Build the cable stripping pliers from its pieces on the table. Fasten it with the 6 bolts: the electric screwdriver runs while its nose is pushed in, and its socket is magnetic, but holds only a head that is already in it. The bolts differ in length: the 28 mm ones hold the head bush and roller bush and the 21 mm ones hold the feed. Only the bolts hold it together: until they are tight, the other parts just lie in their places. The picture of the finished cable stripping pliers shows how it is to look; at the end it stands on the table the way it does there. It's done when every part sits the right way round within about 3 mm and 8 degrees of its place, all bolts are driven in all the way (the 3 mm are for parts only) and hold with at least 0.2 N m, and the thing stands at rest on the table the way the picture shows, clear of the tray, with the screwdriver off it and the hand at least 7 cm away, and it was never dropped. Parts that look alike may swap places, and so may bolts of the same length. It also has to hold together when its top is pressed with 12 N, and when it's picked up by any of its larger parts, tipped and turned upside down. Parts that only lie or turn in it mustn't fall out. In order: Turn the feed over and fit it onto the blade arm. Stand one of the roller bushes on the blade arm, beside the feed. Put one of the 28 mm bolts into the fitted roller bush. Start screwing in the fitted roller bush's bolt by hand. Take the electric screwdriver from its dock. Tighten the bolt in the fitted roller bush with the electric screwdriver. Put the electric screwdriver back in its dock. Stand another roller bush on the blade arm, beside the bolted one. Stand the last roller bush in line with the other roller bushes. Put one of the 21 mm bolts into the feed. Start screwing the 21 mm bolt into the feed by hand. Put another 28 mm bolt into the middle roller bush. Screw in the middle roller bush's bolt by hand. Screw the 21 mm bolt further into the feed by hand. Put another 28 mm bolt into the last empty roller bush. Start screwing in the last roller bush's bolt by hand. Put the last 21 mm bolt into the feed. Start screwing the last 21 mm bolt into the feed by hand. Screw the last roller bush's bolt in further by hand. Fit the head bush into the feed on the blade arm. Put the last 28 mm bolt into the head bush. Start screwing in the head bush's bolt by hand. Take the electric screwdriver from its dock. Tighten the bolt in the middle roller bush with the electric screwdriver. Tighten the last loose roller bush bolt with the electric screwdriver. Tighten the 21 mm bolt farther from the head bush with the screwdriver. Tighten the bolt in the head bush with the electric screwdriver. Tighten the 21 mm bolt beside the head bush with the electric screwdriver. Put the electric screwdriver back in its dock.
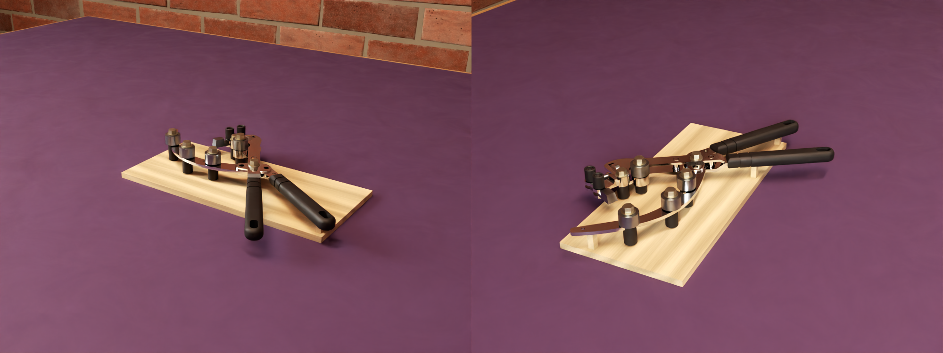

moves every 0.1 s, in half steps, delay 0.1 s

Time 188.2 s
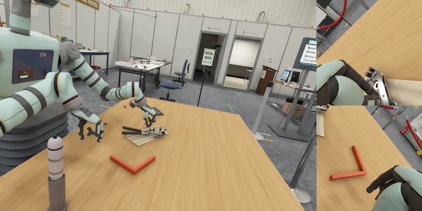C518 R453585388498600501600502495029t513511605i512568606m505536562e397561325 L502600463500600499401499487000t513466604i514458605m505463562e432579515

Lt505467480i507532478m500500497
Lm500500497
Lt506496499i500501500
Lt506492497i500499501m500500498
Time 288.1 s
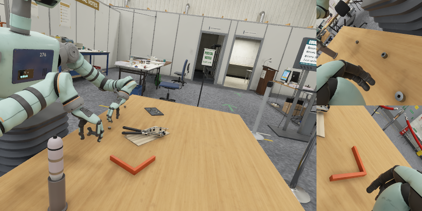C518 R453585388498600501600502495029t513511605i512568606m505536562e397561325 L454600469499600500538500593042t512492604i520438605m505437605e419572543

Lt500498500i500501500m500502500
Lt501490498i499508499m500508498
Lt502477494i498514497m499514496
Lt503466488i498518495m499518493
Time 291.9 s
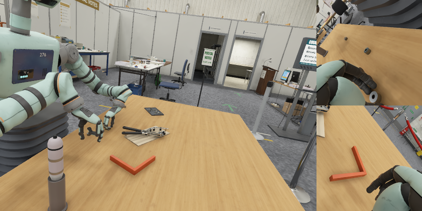C518 R453585388498600501600502495029t513511605i512568606m505536562e397561325 L449613470500600501538499593021t513477605i520443606m505443605e410579542

Lt500494500i500506500m500505500
Lt500494500i500506500m500505500
Lt500499500i500507500m500505500
Lt500495498i500503499m500502499
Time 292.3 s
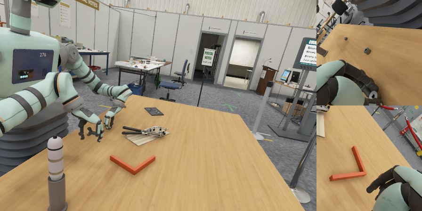C518 R453585388498600501600502495029t513511605i512568606m505536562e397561325 L449613470500600501538500593011t513472606i520449606m505448606e410579542

Lt500490497i499503498m500503498
Lt501489496m500502498
Lt501489497i499504498m500504498
Lm500505498
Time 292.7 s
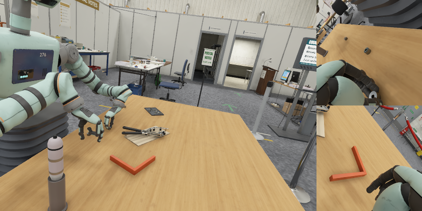C518 R453585388498600501600502495029t513511605i512568606m505536562e397561325 L449613470500600501538499593009t513471605i520449606m505448606e410579542

Lt500492498i499506499m500506498
hold
hold
Lt501490497
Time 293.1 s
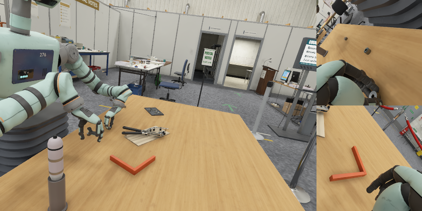C518 R453585388498600501600502495029t513511605i512568606m505536562e397561325 L449613470500600501538499593009t513471605i520450606m505448605e410579542

hold
hold
hold
hold
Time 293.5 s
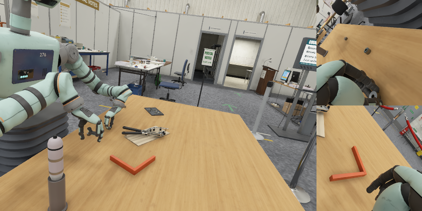C518 R453585388498600501600502495029t513511605i512568606m505536562e397561325 L449613470500600501538499593009t513471605i520450606m505448605e410579542

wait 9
Lt502490497
hold
hold
hold
hold
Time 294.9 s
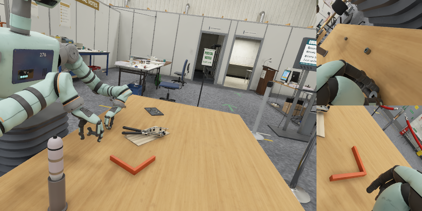C518 R453585388498600501600502495029t513511605i512568606m505536562e397561325 L449613470500600501538499593009t514471605i520450606m505449605e410579542

Lt500490497
hold
hold
hold
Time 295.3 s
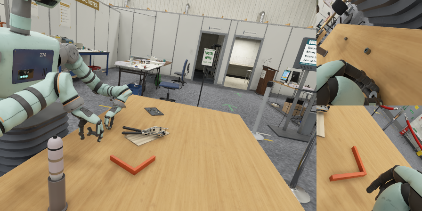C518 R453585388498600501600502495029t513511605i512568606m505536562e397561325 L449613470500600501538499593009t513471605i520450606m505449605e410579542

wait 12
Lt501491497
hold
hold
hold
hold
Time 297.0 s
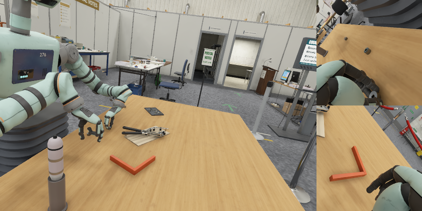C518 R453585388498600501600502495029t513511605i512568606m505536562e397561325 L449613470500600501538499593009t514471605i520450606m505449605e410579542

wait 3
L497496500
L499494499
L499486499
L499478501
L503462503
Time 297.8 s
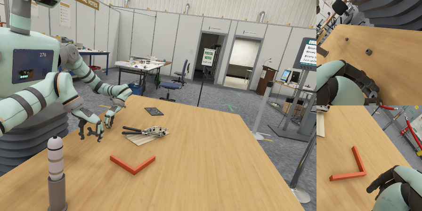C518 R453585388498600501600502495029t513511605i512568606m505536562e397561325 L449611470500600501538499593009t514471605i520450606m505449605e411578543

L506448503
L519438504500496500500e531470505
L536436506500492500500
L557446509499488501500
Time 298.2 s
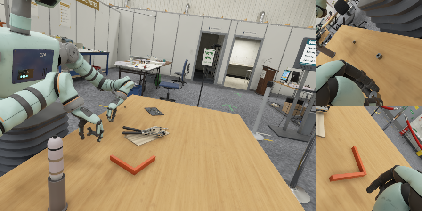C518 R453585388498600501600502495029t513511605i512568606m505536562e397561325 L454598471500600501535499594009t514471605i520450606m505449605e418571545

L575464513499484501500t500491498
L588480514500480500500
L594492516501478499500e537494472
L598496518501478499500
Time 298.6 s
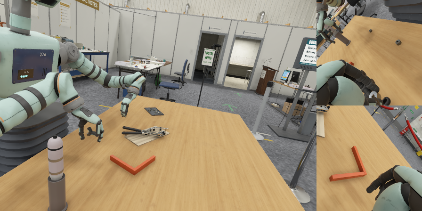C518 R453585388498600501600502495029t513511605i512568606m505536562e397561325 L473593475498600500521500598009t513472605i520451606m505449605e426566542

L600498516500478497500
L598498518500478497500
L598498518501476499500
L595500518503476497500
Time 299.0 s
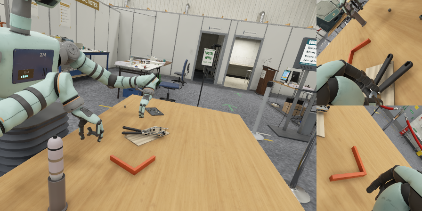C518 R453585388498600501600502495029t513511605i512568606m505536562e397561325 L496593479497600500504500600009t513472605i520451606m505449605e436563533

L593504518501478496500
L578516515500482497500
L560528512500486497500
L541536508503490497500
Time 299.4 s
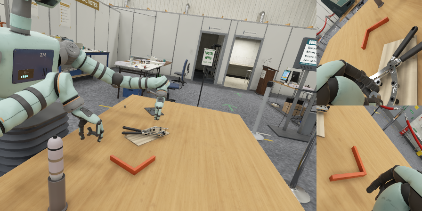C518 R453585388498600501600502495029t513511605i512568606m505536562e397561325 L514597482498600499491501600009t513472605i520451606m505449605e444559523

L526538505503492497500
L514528502t501491497
L506516500
hold
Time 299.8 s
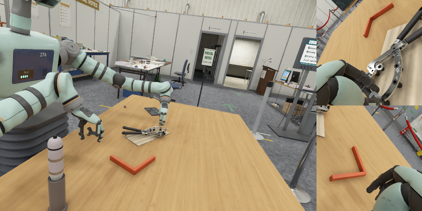C518 R453585388498600501600502495029t513511605i512568606m505536562e397561325 L518604483498600500487500599009t513471605i520451606m505449605e447558518

hold
L497498500501498499500
hold
hold
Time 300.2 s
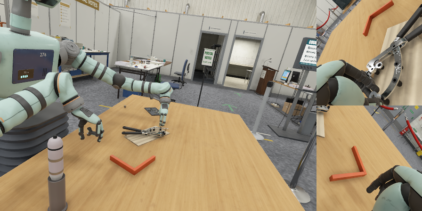C518 R453585388498600501600502495029t513511605i512568606m505536562e397561325 L519604483499600500487500599009t513471605i520451606m505449605e446559518

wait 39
L496500499
L494504497
L496508499
L497508497t500491498
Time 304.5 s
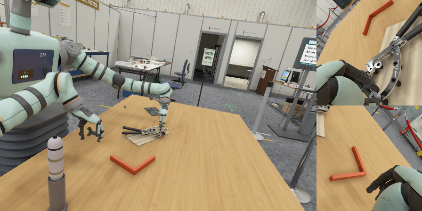C518 R453585388498600501600502495029t513511605i512568606m505536562e397561325 L518606483499600500486500599009t513471605i520451606m505449605e446559518

L497504497
hold
hold
L496498502
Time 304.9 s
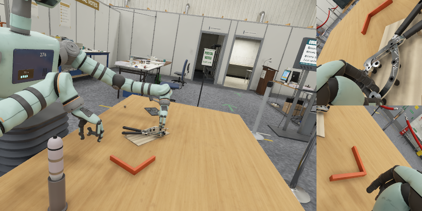C518 R453585388498600501600502495029t513511605i512568606m505536562e397561325 L518607483499600500486500599009t513472605i520451606m505449605e446560517

hold
hold
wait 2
Lt501491497
hold
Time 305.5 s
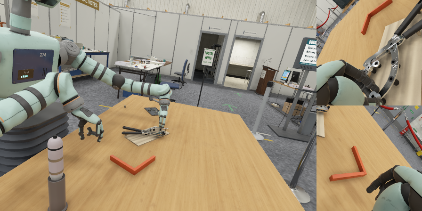C518 R453585388498600501600502495029t513511605i512568606m505536562e397561325 L518607483499600500486500599009t513471605i520451606m505449605e446560518

hold
Lm500504499
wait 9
Lm499505498
hold
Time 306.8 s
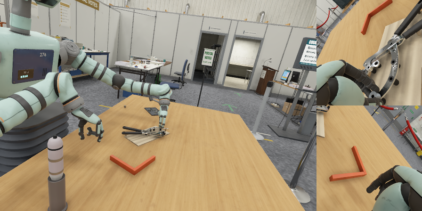C518 R453585388498600501600502495029t513511605i512568606m505536562e397561325 L518607483499600500486500599009t513471605i520451606m506449606e446560518

hold
hold
hold
hold
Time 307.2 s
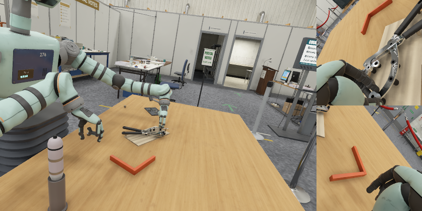C518 R453585388498600501600502495029t513511605i512568606m505536562e397561325 L518607483499600500486500599009t513471605i520451606m505449606e446560518

hold
Li500505498
hold
hold
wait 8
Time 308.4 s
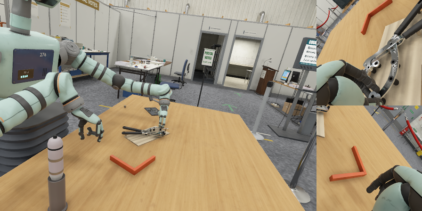C518 R453585388498600501600502495029t513511605i512568606m505536562e397561325 L518607483499600500486500599008t513471605i521452605m505449606e446560518

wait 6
L497496500
hold
Lm501505498
hold
hold
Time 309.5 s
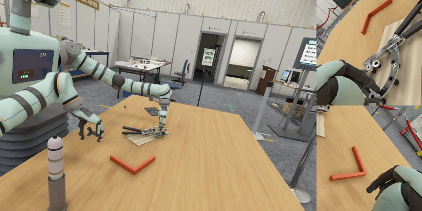C518 R453585388498600501600502495029t513511605i512568606m505536562e397561325 L518607483499600500486500599008t513471605i521452605m505449606e446560518

hold
L494496500
hold
hold
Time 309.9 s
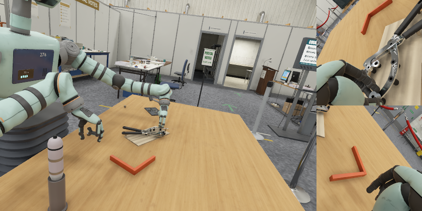C518 R453585388498600501600502495029t513511605i512568606m505536562e397561325 L518607483499600500486500599008t513471605i521452605m506449606e446560518

hold
hold
Li498504499
hold
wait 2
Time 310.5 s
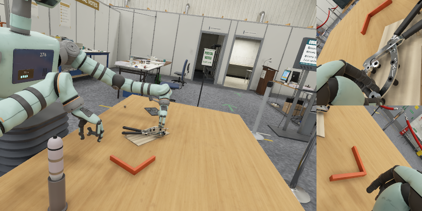C518 R453585388498600501600502495029t513511605i512568606m505536562e397561325 L518607483499600500486500599009t513472605i520451606m506449606e446560518

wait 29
Lm499505498
hold
hold
Lt501495499i500502499m500503499
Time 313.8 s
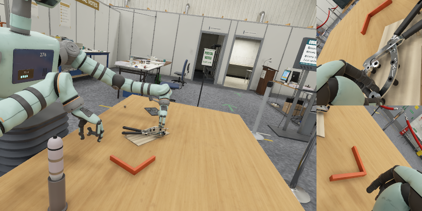C518 R453585388498600501600502495029t513511605i512568606m505536562e397561325 L518607483499600500486500599009t513472605i520451606m505449606e446560518

Lt500499500i500501500m501500500
Lt500501500i500499500m501499500
Lt500501500i500498500m500498500
Lt500502500i500497500m500498500
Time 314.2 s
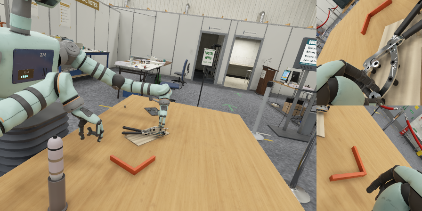C518 R453585388498600501600502495029t513511605i512568606m505536562e397561325 L518607483499600500486500599011t513473605i520450606m506448606e446560518

Lt500503500i500497500m500497500
Lt500507500i499492500m500493500
Lt500505499m500495499
Li500496499m500498499
